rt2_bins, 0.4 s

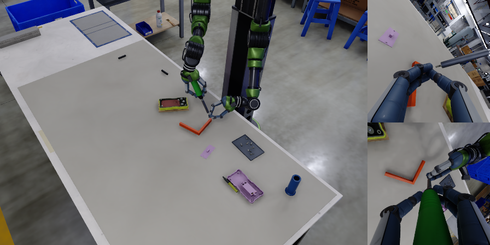R 474 228 985, -22 38 -90, -75 52 41, 19, tips 0 -18 145, 12 16 146, -12 20 146. L 433 287 854, 94 -12 -30, 12 -74 67, 0, tips 0 3 144, 12 -1 145, -12 -3 146. Base. Camera 1236 1101 1995, -42 -55 -73, -80 61 0

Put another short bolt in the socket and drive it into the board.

0 137 104 132 119 124 126 247 128 128 128 128 128 128 128 128 128 131 117 127 136 129 119 255 128 130 129 128 126 129 128 125 128 128 128 128
